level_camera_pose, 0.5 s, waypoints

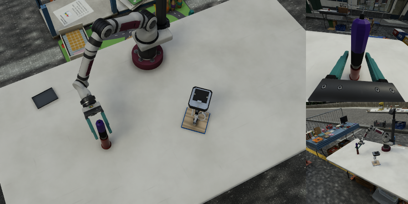R -228 1381 641, 43 34 -84, -89 0 -46, 54. Camera 1519, -1 87 50, 100 1 0
R443845410543534416411500454054

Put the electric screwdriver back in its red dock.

R440843415543534416411500454054
